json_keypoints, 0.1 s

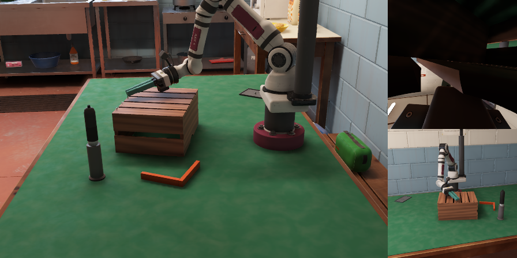R 503 -85 922, 90 34 -26, -35 94 -1, 6. Camera 329 1348 1376, -3 -92 -39, -100 4 -2
{"arm": {"points": [394.9, -125.3, 953.6, 508.0, -97.0, 922.3, 498.8, -72.6, 922.0]}}

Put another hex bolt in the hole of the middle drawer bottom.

{"arm": {"points": [397.1, -126.8, 953.8, 508.7, -95.5, 921.3, 501.6, -76.7, 921.2]}}
